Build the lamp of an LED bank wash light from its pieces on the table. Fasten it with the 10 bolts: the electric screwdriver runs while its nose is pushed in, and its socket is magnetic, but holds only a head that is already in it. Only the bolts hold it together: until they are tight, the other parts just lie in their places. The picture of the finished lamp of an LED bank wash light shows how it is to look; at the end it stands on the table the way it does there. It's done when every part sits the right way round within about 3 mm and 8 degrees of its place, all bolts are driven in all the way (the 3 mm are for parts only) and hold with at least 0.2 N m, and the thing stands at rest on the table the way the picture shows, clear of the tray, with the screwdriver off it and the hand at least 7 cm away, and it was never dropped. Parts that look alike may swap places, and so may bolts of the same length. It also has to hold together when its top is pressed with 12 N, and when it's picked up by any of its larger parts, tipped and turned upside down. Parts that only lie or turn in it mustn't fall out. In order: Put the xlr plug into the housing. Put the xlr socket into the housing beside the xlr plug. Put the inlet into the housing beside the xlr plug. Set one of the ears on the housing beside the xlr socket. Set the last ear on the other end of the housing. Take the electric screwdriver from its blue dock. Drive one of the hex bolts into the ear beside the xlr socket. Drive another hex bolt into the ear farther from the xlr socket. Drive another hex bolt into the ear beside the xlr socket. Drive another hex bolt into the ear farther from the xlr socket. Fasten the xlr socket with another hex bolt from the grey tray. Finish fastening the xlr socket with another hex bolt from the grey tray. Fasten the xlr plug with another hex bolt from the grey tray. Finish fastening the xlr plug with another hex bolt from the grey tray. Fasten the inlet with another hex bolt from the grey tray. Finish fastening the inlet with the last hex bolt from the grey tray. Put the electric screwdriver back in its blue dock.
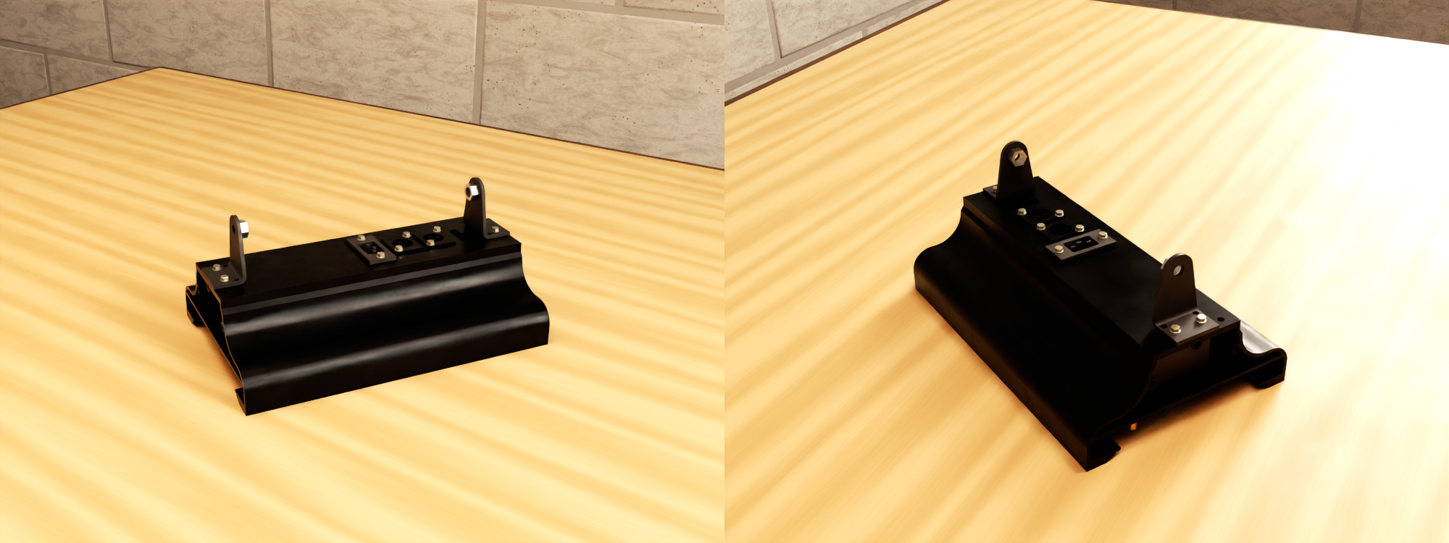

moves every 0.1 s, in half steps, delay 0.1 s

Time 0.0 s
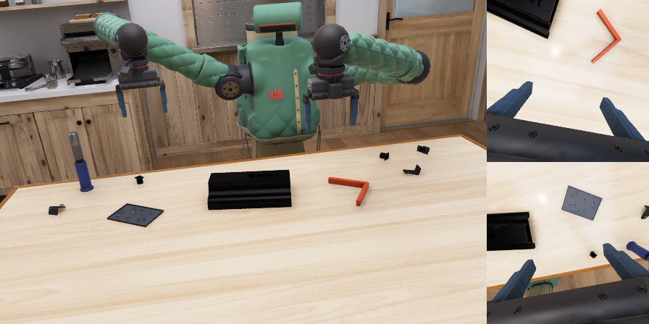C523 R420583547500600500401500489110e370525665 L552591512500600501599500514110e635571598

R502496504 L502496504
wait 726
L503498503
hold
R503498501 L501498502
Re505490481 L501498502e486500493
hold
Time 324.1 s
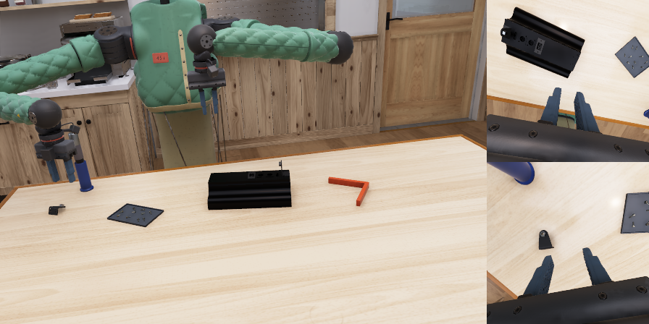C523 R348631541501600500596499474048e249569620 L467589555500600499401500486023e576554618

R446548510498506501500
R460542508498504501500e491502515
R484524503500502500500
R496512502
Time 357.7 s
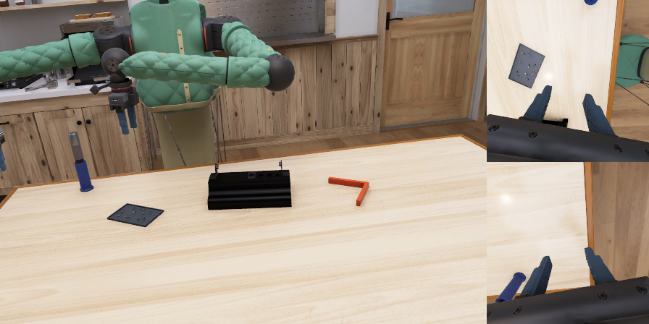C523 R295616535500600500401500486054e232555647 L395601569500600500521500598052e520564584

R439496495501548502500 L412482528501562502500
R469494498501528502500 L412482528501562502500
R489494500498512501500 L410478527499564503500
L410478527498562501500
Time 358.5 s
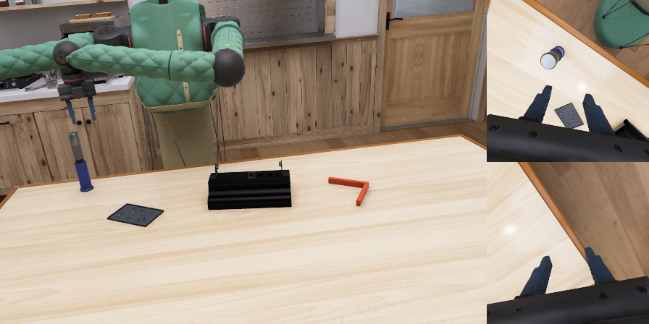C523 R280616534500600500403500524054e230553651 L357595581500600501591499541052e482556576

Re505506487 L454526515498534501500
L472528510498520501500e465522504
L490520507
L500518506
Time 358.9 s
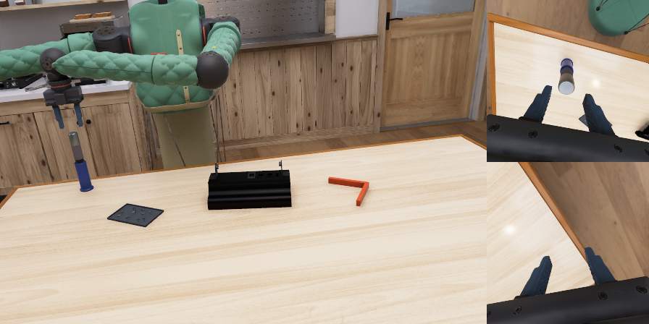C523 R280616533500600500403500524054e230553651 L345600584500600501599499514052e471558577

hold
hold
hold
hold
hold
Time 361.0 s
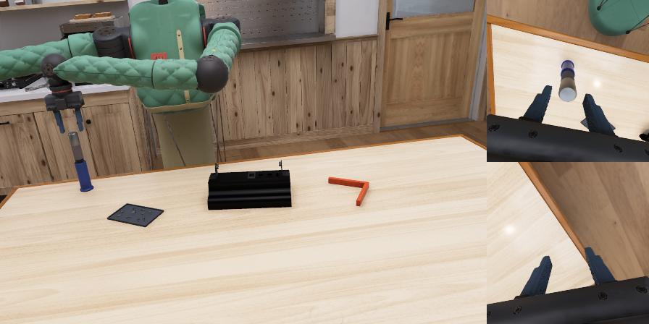C523 R280616534500600500403500524054e230554651 L345604585500600501599500514052e471561577

L502546504
L502546504
L503548503
L503546503
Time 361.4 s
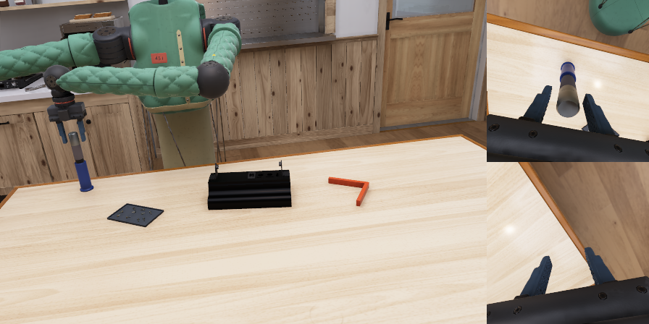C523 R280616533500600500403500524054e230554651 L345615585500600501599500514052e471566577

L501538502
L501530502
L501518502
hold
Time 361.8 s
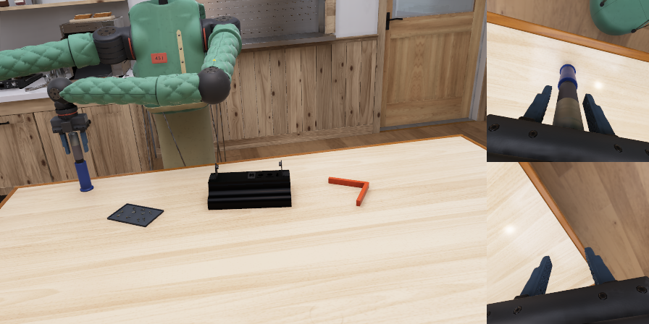C523 R280616534500600500403500524054e230554651 L345624585500600501599500514052e471570578

hold
hold
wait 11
L503496503500502500460
L503496503500502500460
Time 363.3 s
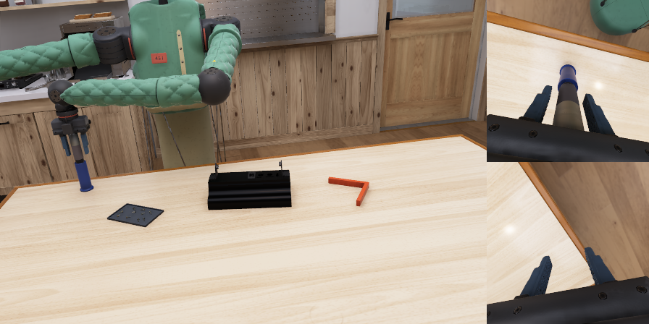C523 R280616534500600500403500524054e230554651 L345625584500600501599500514052e471571578

L501498502500500500460
L501498502500500500460
L503498503500500500490
L503498503500500500490
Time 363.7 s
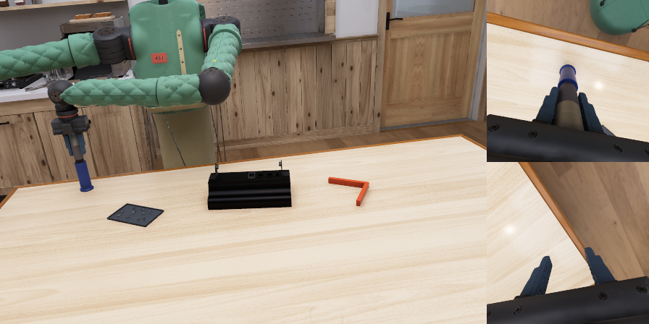C523 R280616534500600500403500524054e230554651 L345625584500600501599500513031e471571578

L503496503500500500490
L502486504
L502474504
L502456504e490492498
Re505502487 L503446503
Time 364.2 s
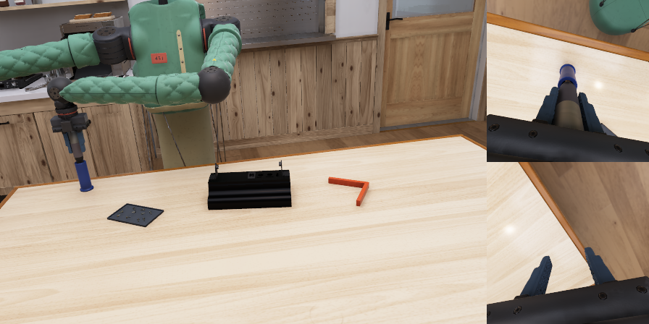C523 R280616533500600500403500524054e230554651 L345622585500600501599500513031e471569578

L501450502
L500460500
L501480502
hold
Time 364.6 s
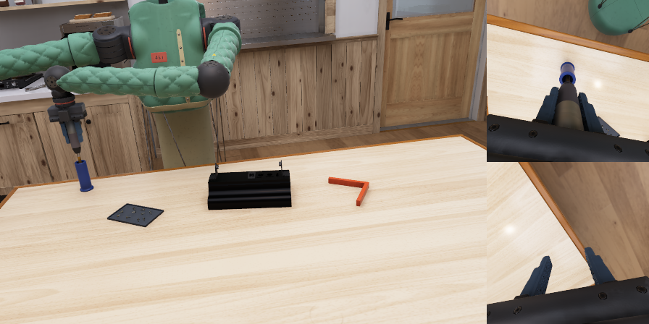C523 R280616534500600500403500524054e230553651 L345613584500600501599500513031e471565577

hold
hold
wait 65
R505496502500498500460 L502492504
R518498501500490500460 L501482502
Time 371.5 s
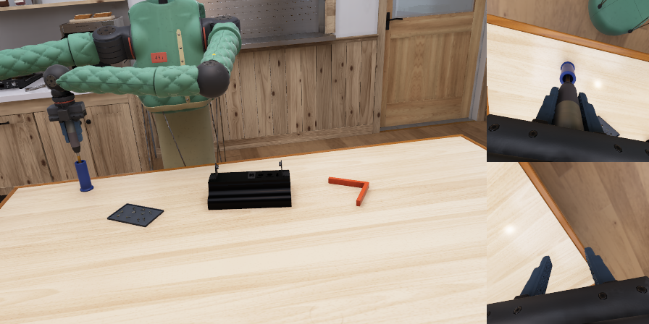C523 R280616534500600500403500524054e230553651 L345613584500600501599500513031e471564577

R537504500502480499460 L501470502
R559510497501470497474 L501458502
R576514494500462496500 L503448501
R583516495502456495500 L503440501
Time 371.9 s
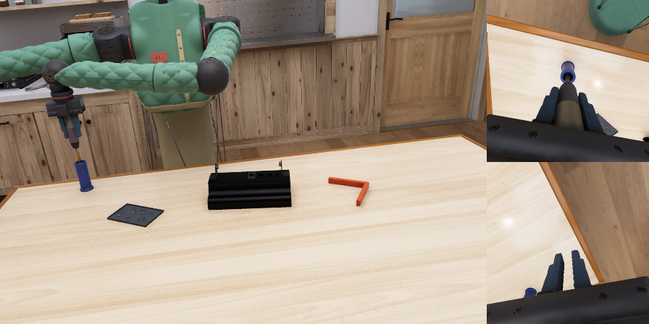C523 R288618533501600501400501509014e232555647 L345608584500600501599500513031e471561577

R587518496502454495500 L502438504
R587518496500456494506 L503440503
R591518494500454494500e531524446 L511442500
R589518495500454494500 L526454494
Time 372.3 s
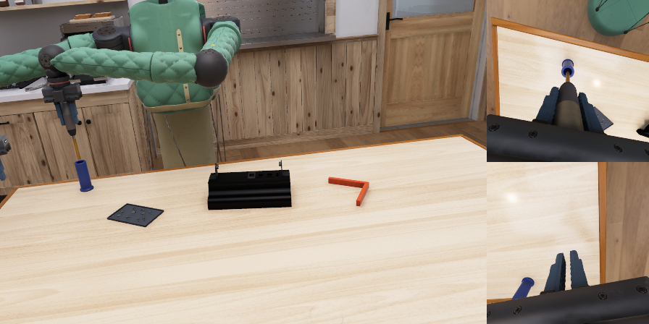C523 R306623531505600503403506476010e236560638 L345595584500600501599500513031e470554576

R587518496500454494500 L546468485e538462497
R587518496498454494500 L570484475e564462497
R588516493497454493500e538528445 L585490470
R585518495499454492500 L589494469
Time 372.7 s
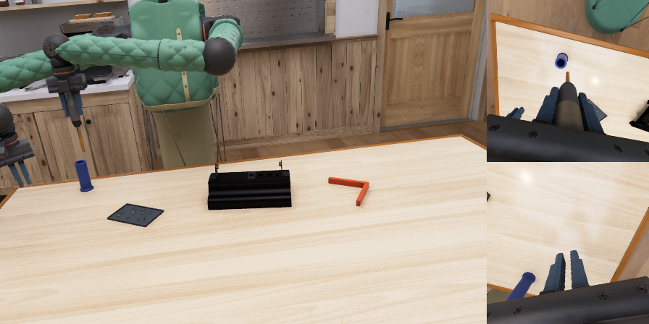C523 R326627530508600505418509443010e243566627 L355589580500600501599500513031e480546576

R582516494497456493500 L587488470
R586522498497454493500 L590496473
R588518498496454491500 L590492473
R588518498496456491500 L592494470
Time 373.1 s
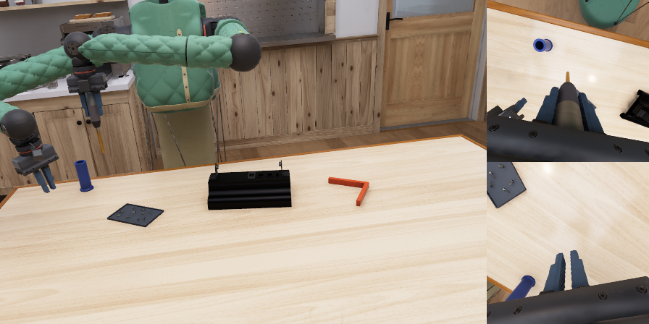C523 R345632528512599507443512418010e251570617 L374588573500600501599500513031e499545577

R585518496495456493500e550524448 L589496469
R587520496494454492500 L588496467
R586520494494454492500 L588496467
R585522496494454492500 L589496469
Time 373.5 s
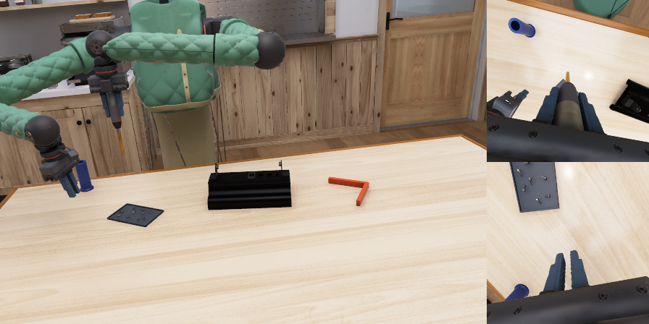C523 R364637527515598508475512404010e260575607 L394588566500600501599500513031e518546582

R585520496493454490500 L589494469
R584520497493456490500e557526456 L587494470
R585522496493456490500 L587494470
R585520495492456491500 L584494473
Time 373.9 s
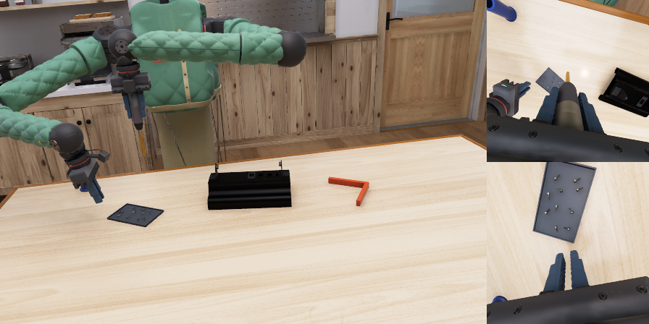C523 R383643526519598510511508401010e271581598 L413588558500600501599500513031e534546588

R579520497492460492500 L582494474
R563520499495468493500 L583496471
R544520501495476493500 L586498468
R524516501 L588496467
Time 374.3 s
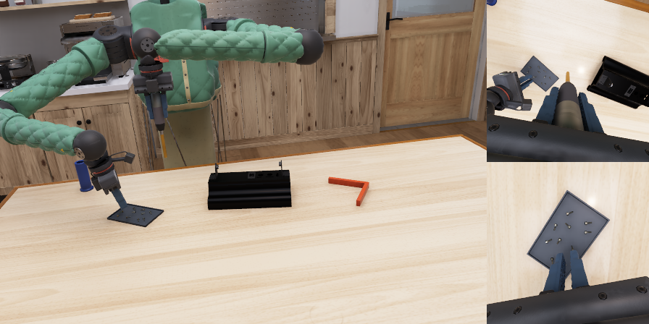C523 R400648526522597512540503409010e283586591 L431588552500600501599500513031e548547595

R510508502497496499500 L586494468
R503502501 L587494470
R501498502500500500500 L587496470
L588498467
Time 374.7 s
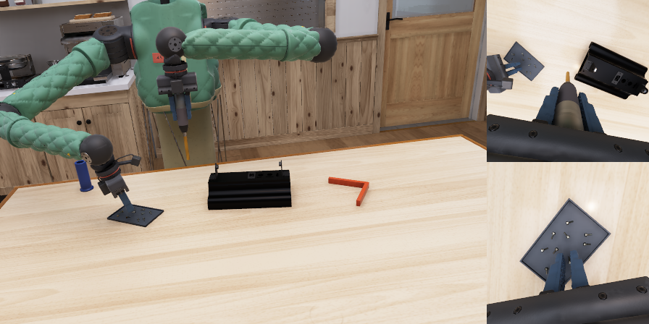C523 R403651525523597512546500411010e285588591 L451588544500600501599500513031e560547603

L575498472
L554494484
L534492492
L513494499
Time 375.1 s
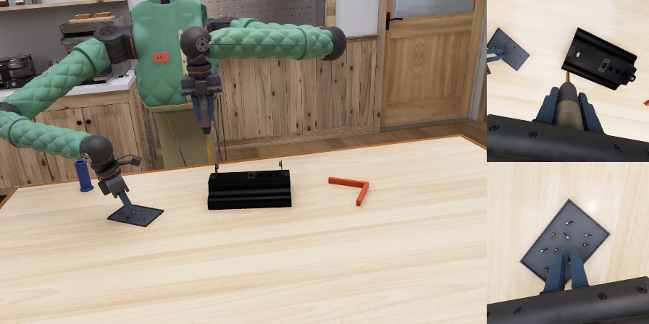C523 R403651525523597512546500411010e285588591 L467588538500600501599500513031e568548610

hold
hold
hold
hold
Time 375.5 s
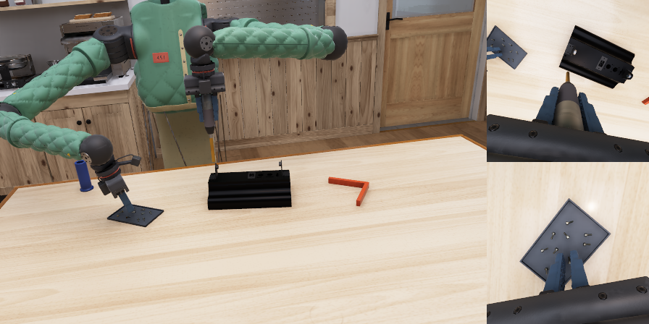C523 R403651525523597512546500411010e285588591 L469588537500600501599500513031e569548611

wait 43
R501498502500500500503
R499508503
R497516503500502500495
R499518503
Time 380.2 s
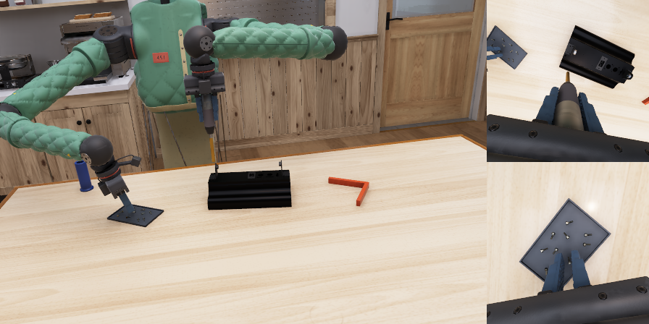C523 R403652525523597512546500411013e285588591 L469588537500600501599500513031e569548611

R500514500
R501510502
R499506503
R499504503
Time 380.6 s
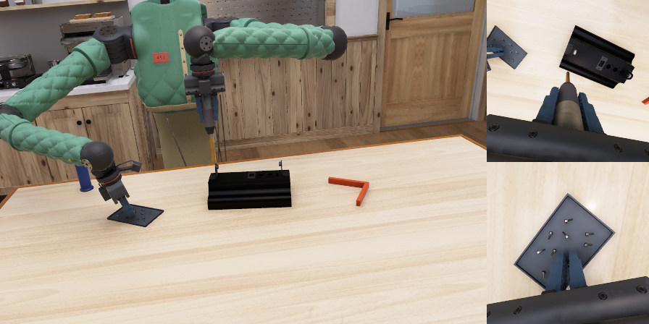C523 R403655525523597512545501411007e285590591 L469588537500600501599500513031e569548611

R499502503
R501502502
R501502502
R501502502
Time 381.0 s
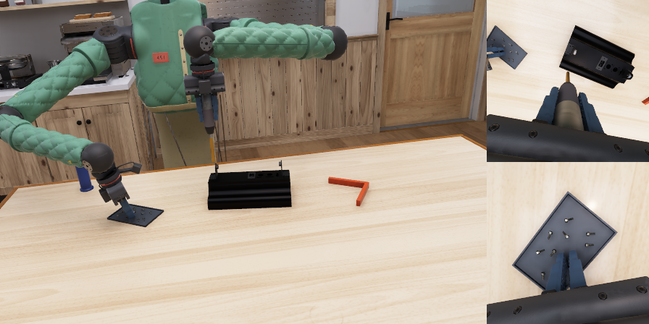C523 R403657525523597512545500411006e285591591 L469588537500600501599500513031e569548611

hold
hold
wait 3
Re521560515
hold
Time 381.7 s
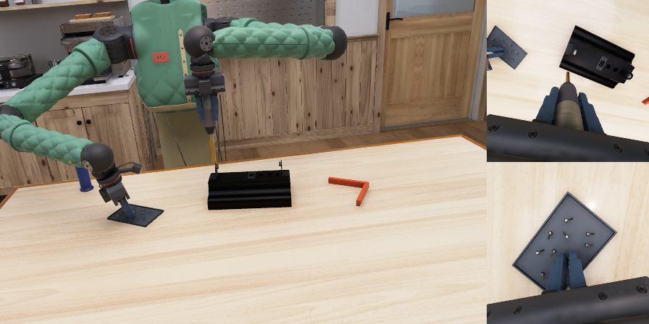C523 R403656525523597512545500411007e286591591 L469588537500600501599500513031e569548611

hold
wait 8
R500502504500500500494
hold
hold
